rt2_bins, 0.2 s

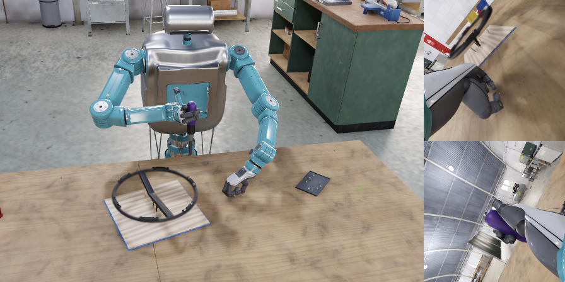R 577 -27 368, 52 75 40, 82 -57 -1, 0, tips 65 96 78, 21 30 78, 5 27 64. L 625 98 3, 1 -1 -100, -19 98 -1, 3, tips 17 -34 107, 18 -61 108, 7 -43 75. Base. Camera 1921 -369 1093, -82 23 -52, 24 97 5

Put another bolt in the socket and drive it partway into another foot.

0 128 128 128 128 128 128 255 128 128 128 128 128 128 128 128 128 128 128 124 128 128 128 246 128 128 128 128 128 128 128 128 128 128 128 128
